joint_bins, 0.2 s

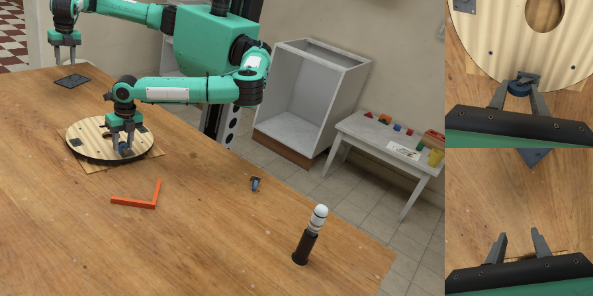R joints 93 54 -86 102 -87 96 -31, 587 -297 183, 0 1 -100, -98 17 0, 44. L joints 93 33 -103 86 -87 79 -49, 661 180 73, 1 0 -100, -98 19 -1, 39. Torso joints 535. Base. Camera 1305 999 752, -71 -47 -52, -63 75 19

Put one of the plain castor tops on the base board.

128 128 128 128 128 128 128 103 128 128 128 128 128 129 128 127 128 128 128 128
